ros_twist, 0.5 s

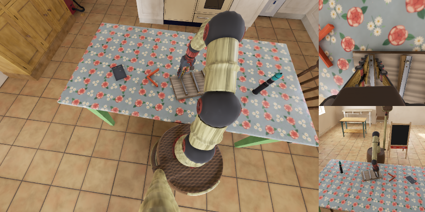R 585 -196 806, 2 18 -98, -8 -98 -18, 19. Base. Camera 34 169 1623, 38 -13 -91, -31 -95 0

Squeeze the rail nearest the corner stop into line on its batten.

twist: {linear: {x: 0.000, y: 0.000, z: 0.000}, angular: {x: 0.00, y: 0.00, z: 0.00}}
gripper: {position: 0.010}
cmd_vel: {linear: {x: 0.000, y: 0.000}, angular: {z: 0.000}}
